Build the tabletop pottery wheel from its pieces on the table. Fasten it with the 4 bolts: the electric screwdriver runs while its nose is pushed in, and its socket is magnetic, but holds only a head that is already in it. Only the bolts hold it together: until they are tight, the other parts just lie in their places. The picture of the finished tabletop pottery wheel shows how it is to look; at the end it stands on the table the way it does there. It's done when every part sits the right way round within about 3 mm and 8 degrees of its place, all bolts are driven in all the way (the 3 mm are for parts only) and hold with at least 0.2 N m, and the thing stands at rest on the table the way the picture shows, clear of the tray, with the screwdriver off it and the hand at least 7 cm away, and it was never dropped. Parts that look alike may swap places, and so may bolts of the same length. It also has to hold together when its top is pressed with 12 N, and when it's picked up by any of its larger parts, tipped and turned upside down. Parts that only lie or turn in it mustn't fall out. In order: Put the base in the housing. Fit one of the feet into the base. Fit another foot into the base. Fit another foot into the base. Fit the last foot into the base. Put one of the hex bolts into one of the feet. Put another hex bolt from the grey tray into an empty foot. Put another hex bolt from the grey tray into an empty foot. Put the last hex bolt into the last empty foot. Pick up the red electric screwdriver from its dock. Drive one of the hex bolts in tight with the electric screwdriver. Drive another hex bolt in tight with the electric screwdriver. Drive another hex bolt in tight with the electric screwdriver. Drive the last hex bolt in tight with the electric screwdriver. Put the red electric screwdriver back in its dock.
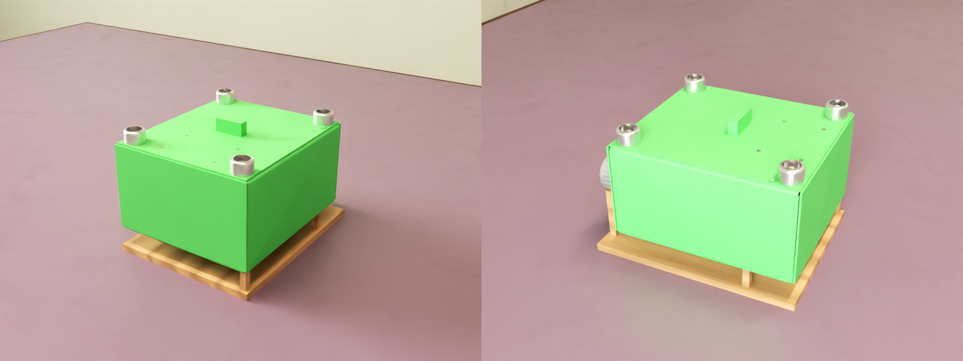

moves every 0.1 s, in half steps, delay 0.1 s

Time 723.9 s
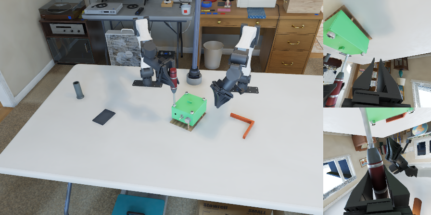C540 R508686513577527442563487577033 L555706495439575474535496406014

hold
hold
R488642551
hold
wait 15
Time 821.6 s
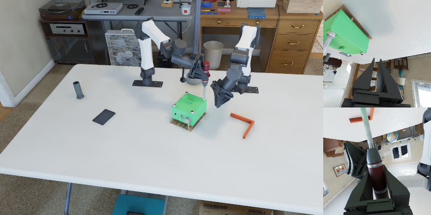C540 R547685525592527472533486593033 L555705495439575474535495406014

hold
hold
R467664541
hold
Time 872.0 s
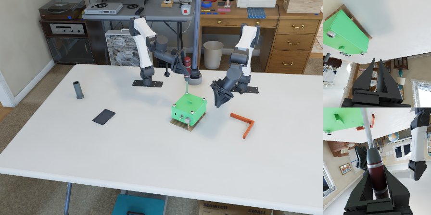C540 R526686540591527467538485591033 L555705495439574473535495406014

hold
hold
hold
hold
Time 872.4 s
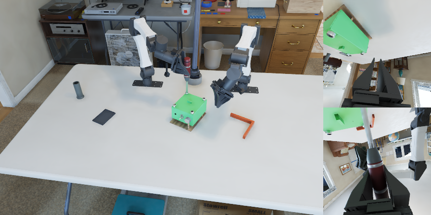C540 R526686540591527467538485591033 L555705495439574473535495406014

hold
hold
hold
hold
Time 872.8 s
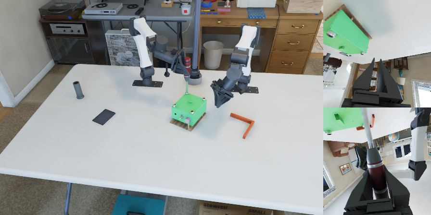C540 R526686540591527467538485591033 L555705495439574473535495406014

hold
hold
hold
hold
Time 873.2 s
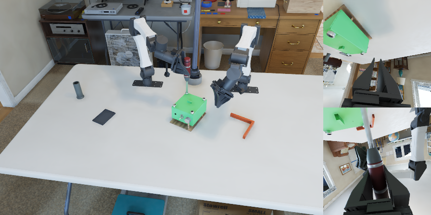C540 R526686540591527467538485591033 L555705495439574473535495406014

hold
hold
hold
hold
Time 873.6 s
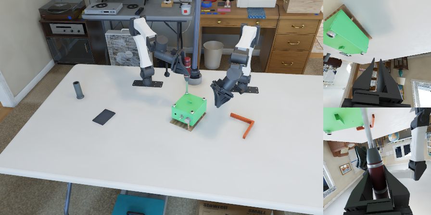C540 R526686540591527467538485591033 L555705495439574473535495406014

hold
hold
hold
hold
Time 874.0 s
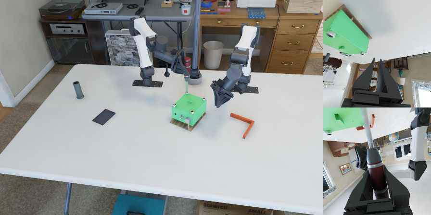C540 R526686540591527467538485591033 L555705495439574473535495406014

hold
hold
hold
hold
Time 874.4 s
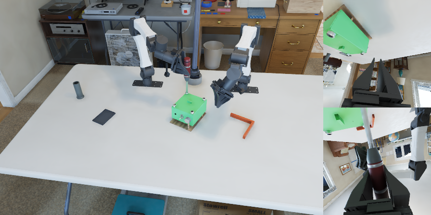C540 R526686540591527467538485591033 L555705495439574473535495406014

hold
hold
R481612540
R484590529542502519500 L509496491
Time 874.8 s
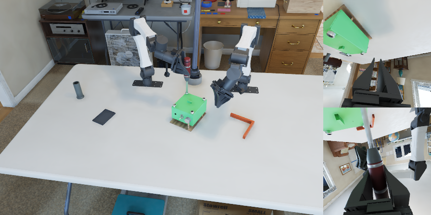C540 R526686540591527467538485591033 L555705495439574473535495406014

R489560515529500512500 L525496480500502500500
R495532508517498507500 L547490460502502498500
R500508504506494504500 L570482443
R504482500494492498500 L570482443
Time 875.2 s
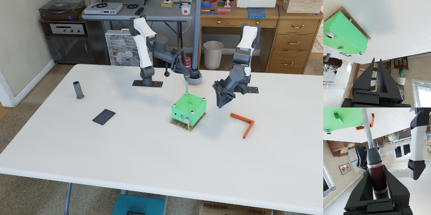C540 R526684540591526468537485592033 L558705493439575474534495406014

R508456495483490493500 L557488458
R508436493475492490500 L532494476
R508420493471494488500 L515500487
R506410494467496486500
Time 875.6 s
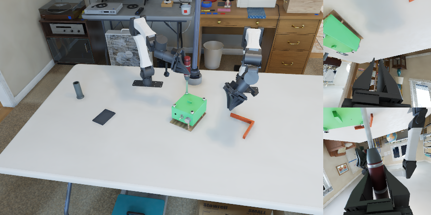C540 R526683541592525471533486593033 L569702484440575474534495406014

R504402496463496485500 L502502498
R504400498
R502398502461496485500
R500400504
